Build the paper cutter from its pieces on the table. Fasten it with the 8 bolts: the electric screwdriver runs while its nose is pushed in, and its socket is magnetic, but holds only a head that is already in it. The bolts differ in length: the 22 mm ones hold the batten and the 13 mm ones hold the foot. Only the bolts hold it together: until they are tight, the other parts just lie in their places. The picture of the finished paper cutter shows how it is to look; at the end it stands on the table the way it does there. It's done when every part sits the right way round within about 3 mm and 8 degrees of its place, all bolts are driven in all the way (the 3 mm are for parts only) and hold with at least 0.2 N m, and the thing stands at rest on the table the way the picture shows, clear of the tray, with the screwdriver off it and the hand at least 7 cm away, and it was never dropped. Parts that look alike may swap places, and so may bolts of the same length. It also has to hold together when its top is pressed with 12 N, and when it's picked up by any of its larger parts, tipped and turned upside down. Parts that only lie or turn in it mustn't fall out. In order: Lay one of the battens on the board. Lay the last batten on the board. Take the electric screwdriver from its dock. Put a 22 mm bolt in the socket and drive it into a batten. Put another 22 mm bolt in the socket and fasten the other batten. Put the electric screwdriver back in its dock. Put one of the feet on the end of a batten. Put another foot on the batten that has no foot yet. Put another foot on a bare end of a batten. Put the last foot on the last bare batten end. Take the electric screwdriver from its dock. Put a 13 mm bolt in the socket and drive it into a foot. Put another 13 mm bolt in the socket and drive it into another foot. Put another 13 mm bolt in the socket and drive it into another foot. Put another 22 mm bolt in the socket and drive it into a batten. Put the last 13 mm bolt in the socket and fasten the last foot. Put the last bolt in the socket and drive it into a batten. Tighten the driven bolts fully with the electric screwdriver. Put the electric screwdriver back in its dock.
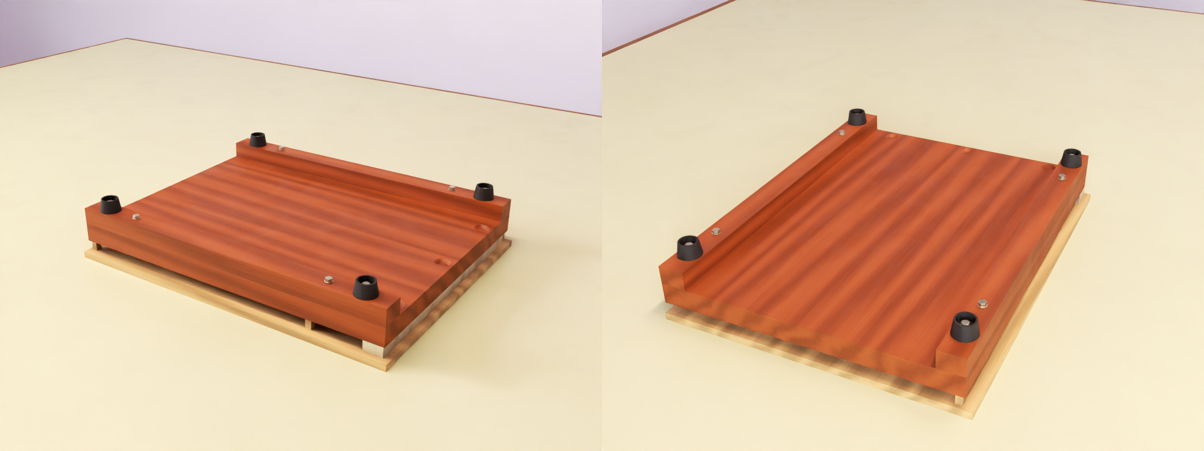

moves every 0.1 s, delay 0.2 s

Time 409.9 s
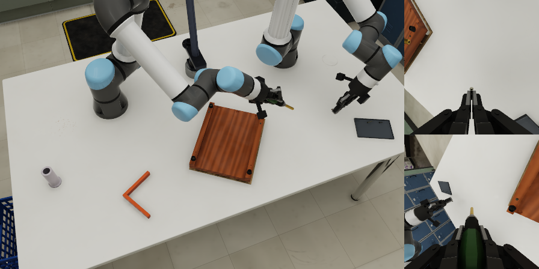C557 R561758455566570527425564517028 L627786466457589484566543562002

L476501503515470513500
L475501503516471512500
L474500503516471512500
L471500503516472513500
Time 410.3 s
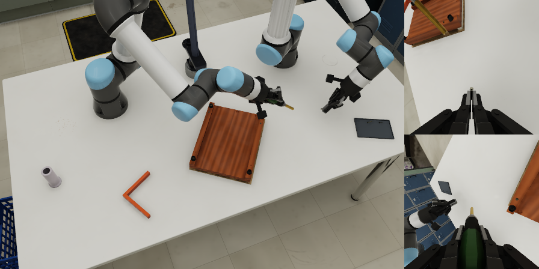C557 R561758455566570527425564517028 L616787467449584481521534592002

L468501502516474513500
L468501500513481510500
L469501499508488506500
L477501498504494503500
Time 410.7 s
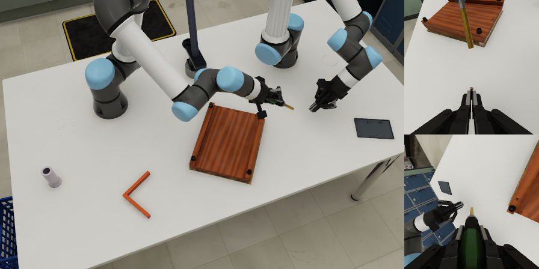C557 R561758455566570527425564517028 L604787468442579478476509597002

L485502499
L493501499
hold
L500500500
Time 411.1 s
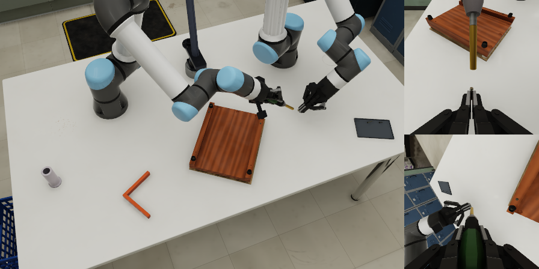C557 R561758455566570527425564517028 L593787467440577478465500594002

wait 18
R501500500
R505504501
R511508503
R511509503
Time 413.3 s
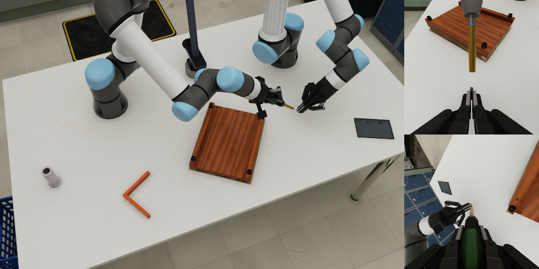C557 R561758455566570527425564517028 L593788467440577478465500594002

R507508503500501499500
R504504502
R503503501
hold
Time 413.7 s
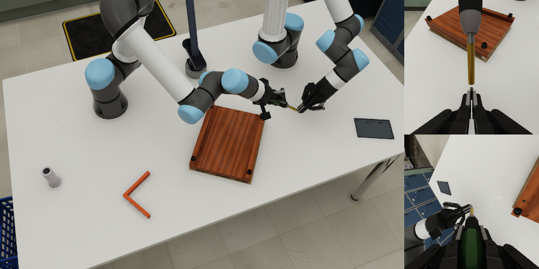C557 R565761457566570527425564517028 L593788467440577478465500594002

R500500500
hold
hold
hold
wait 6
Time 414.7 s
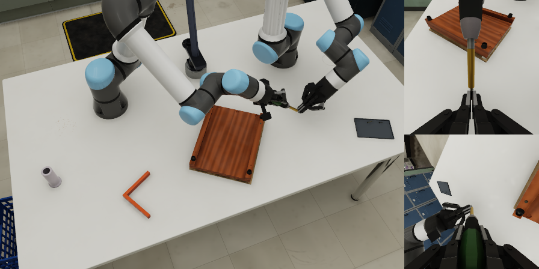C557 R566762457567570527425564518028 L593788467440577478465500594002

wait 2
R500500501
R501501501
R501501501
R501501501
L500499500
R501501500500499500500 L500499500
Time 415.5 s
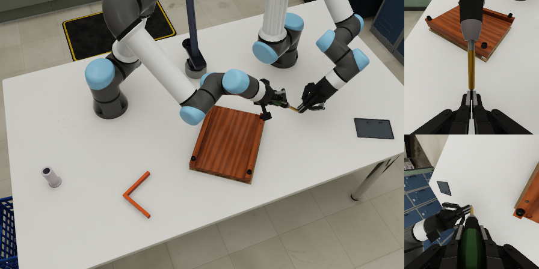C557 R566763457567570526426564517028 L593788467440577478465500594002

R500501500493492497500
R501501500483481494500
R501501500477475492500
R501501500475473491500
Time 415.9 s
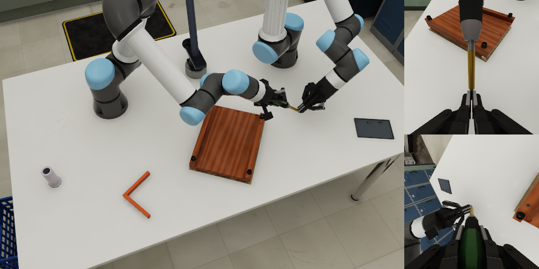C557 R566763457567569527427568506028 L593788467440577478465500594002

R500501500475473490500
R500501500475474491500
R501500500477476492500
R501500500479478493500
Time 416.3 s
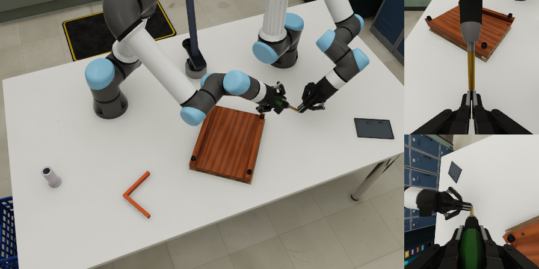C557 R566763457566570528446569452028 L593787467440577478465500594002

R501501499487485495500
R501501500495494498500
R501500500499499500500
hold
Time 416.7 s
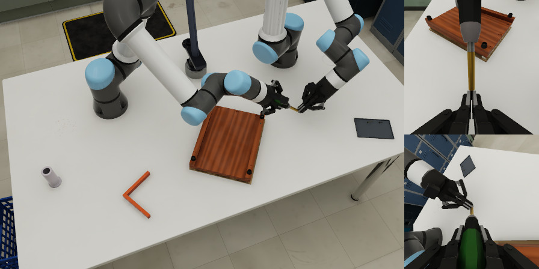C557 R566763457565570528470558425028 L593788467440577478465500594002

hold
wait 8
L499500500500500500514
L499500500500500500510
hold
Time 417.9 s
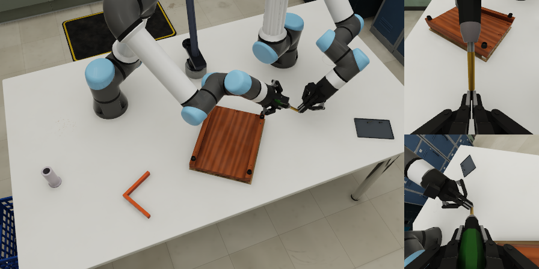C557 R566763457565571528469558424028 L593788467440577478465500594002

hold
hold
hold
hold
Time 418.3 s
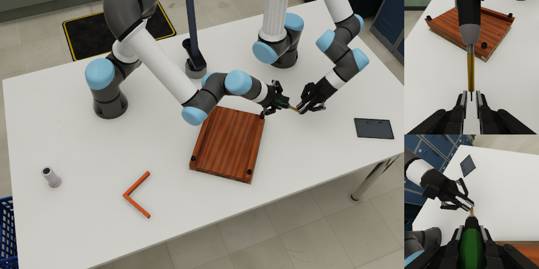C557 R567764457565571528469558424028 L592788467440577478465500594016

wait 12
R498498499 L502498500
R495495498 L505494501
R488491496 L511490503
R480486493500501502500 L519486504500500499500
R472485488501502504500 L531486503500500497491
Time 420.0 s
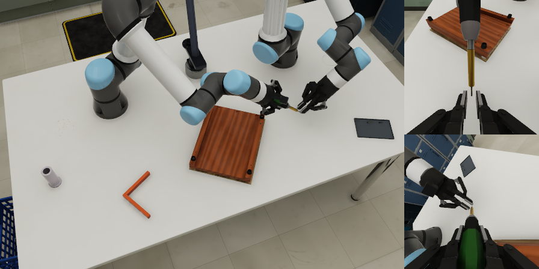C557 R565762456565571528469558424028 L594786468440577478465500594016

R465485484501503506500 L543489501501501494500
R461486484501505509500 L550493499503502491500
R462485484501506512500 L552496497504502489500
R464486485501507513500 L552498496503503488500
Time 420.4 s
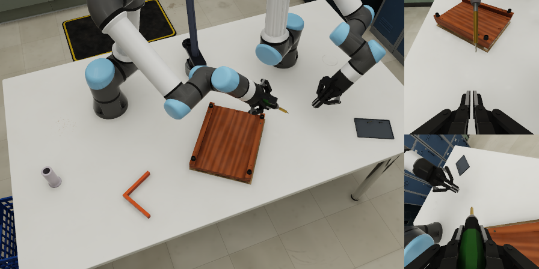C557 R552756451561575526463556426028 L610780469445581478465502594004

R465487484501507513500 L553499497503503486500
R467487484501508514500 L554500497504503485500
R469487485501509515500 L552501496505503485500
R468488486500510515500 L552502496505503484500
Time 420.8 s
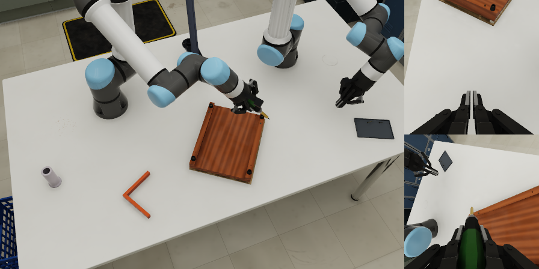C557 R536750444549584521446549432028 L633779468460590484469503595004

R468489487499510515500 L553503496504503484500
R468491486499510515500 L554504496504503485500
R468492485499511515500 L554505496504503486500
R468494486498510514500 L551506496504502488500
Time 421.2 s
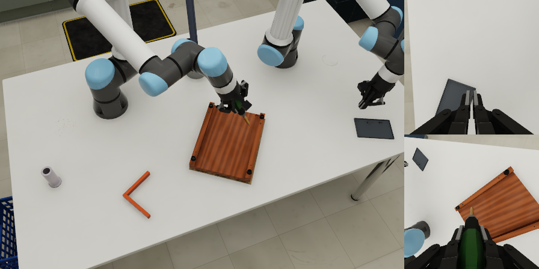C557 R522746438533593515427535441028 L656780467480598492475503597004

R466494487497510513500 L550510496503502489500
R465497487497510512500 L542516497502502491500
R464500484498509512500 L532522499502501494500
R465503484498508511500 L519521500
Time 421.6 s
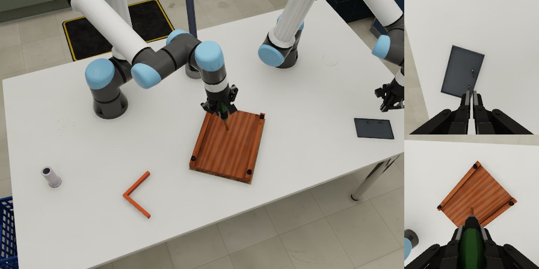C557 R508743432516598508414518453028 L678784466496600498478501598004

R464507485497507509500 L509516500
R467512486497505507500 L503510499
R474516488499503504500
R482517491
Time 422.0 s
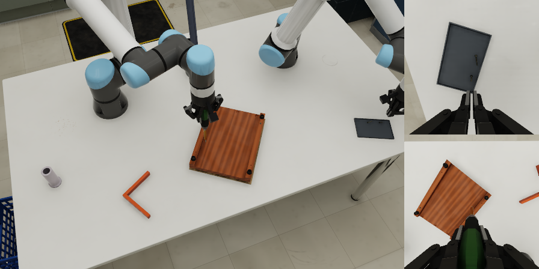C557 R492746425503600503407504463028 L685792466499600499479500598004

R491514497499501501500
R498507499499500501500 L500500500
R500502499
hold
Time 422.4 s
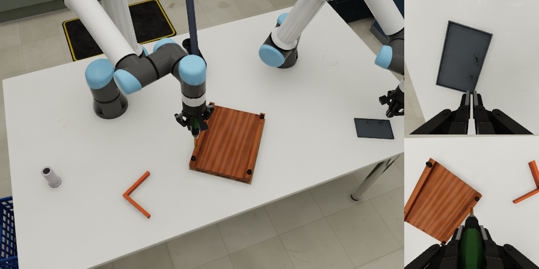C557 R486752422500600502406501465028 L685792466499600499479500598004

hold
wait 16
R500501500
R500504499
R500505499
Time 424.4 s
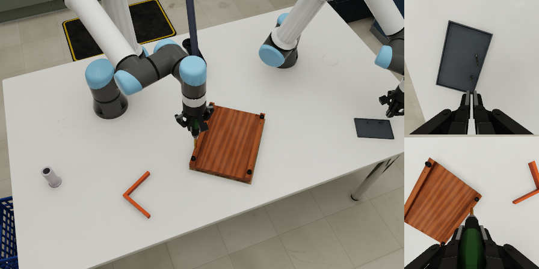C557 R486753422500600502407501465028 L685792466499600499479501598004

R500504499
R500502500
hold
hold
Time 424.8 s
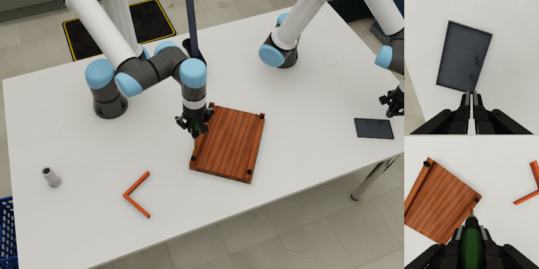C557 R486755421500600502407501465028 L685792466499600499479501598004

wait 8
R500500500
R500501500
R500501500
R500501500
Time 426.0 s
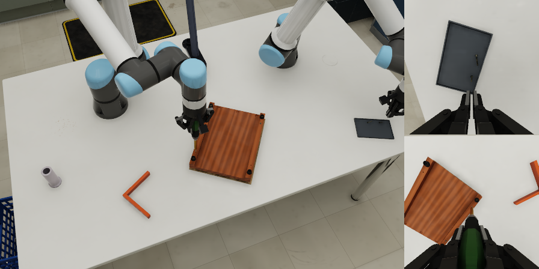C557 R486755421500600502407501465028 L685792466499600499479501598004

R500501500
R500501500
hold
R500500500
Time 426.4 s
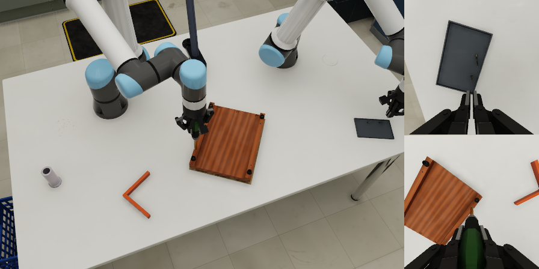C557 R486756421500600502406501465028 L685792466499600499479501598004

hold
hold
hold
hold
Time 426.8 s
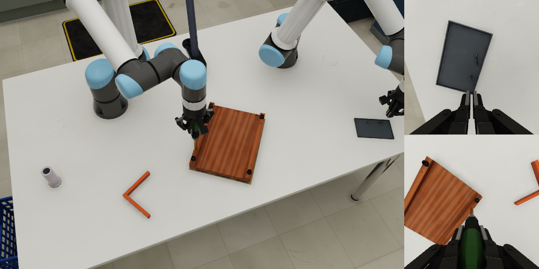C557 R486756421500600502407501465028 L685792466499600499479501598004

hold
hold
hold
hold
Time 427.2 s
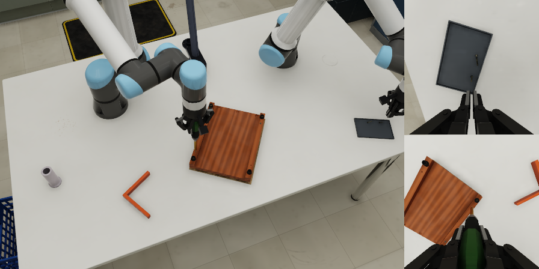C557 R486756421500600502407501465028 L685792466499600499479501598004

hold
hold
hold
hold
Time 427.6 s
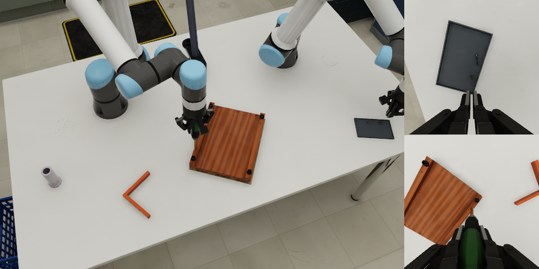C557 R486756421500600502407501465028 L685792466499600499479501598004

hold
hold
hold
hold
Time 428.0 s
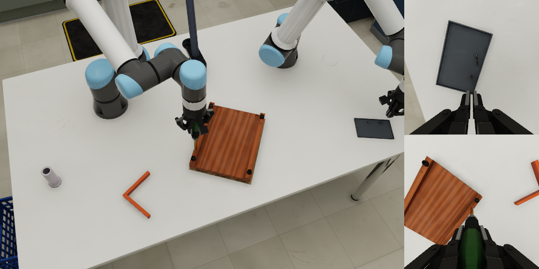C557 R486756421500600502407501465028 L685792466499600499479501598004

hold
hold
hold
hold
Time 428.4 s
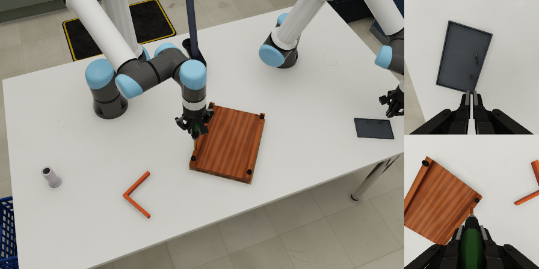C557 R486756421500600502407501465028 L685792466499600499479501598004

hold
hold
hold
hold
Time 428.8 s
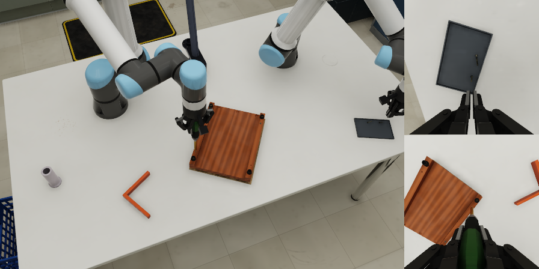C557 R486756421500600502407501465028 L685792466499600499479501598004

hold
hold
hold
hold
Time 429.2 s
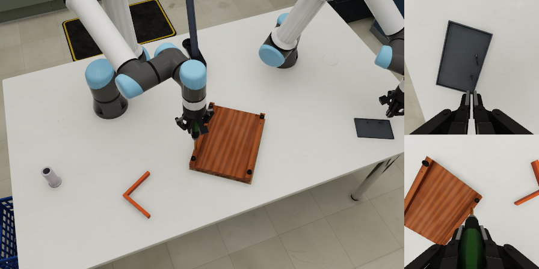C557 R486756421500600502407501465028 L685792466499600499479501598004

hold
hold
hold
hold
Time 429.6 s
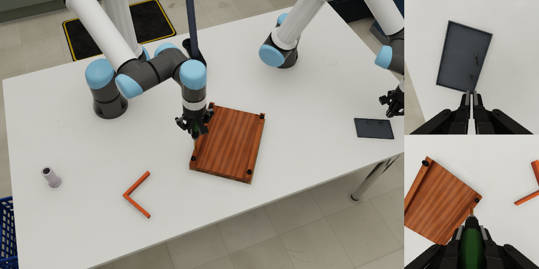C557 R486756421500600502407501465028 L685792466499600499479501598004

hold
hold
L498504500500501500500
L493512498500503500500
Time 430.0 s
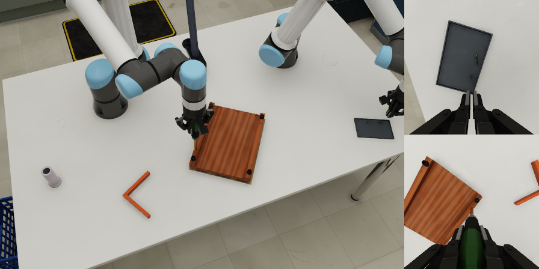C557 R486756421500600502407501465028 L685792466499600499479501598004

L490519497500504500500
L491518498
L494513499500501500500
L498508500
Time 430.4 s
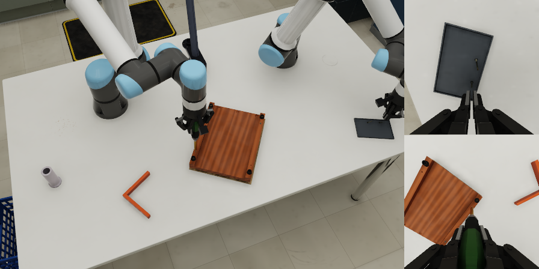C557 R486756421500600502407501465028 L683797465499600499482500598004

L500506500
L500504500
L500503500
L500502500
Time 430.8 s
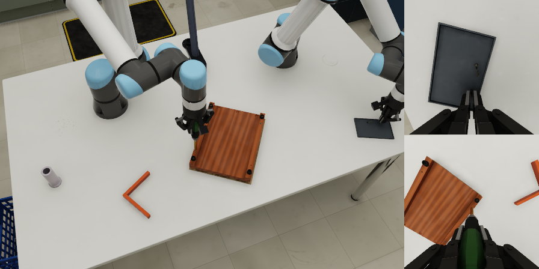C557 R486756421500600502407501465028 L681801465499600499483500599004

hold
hold
hold
hold
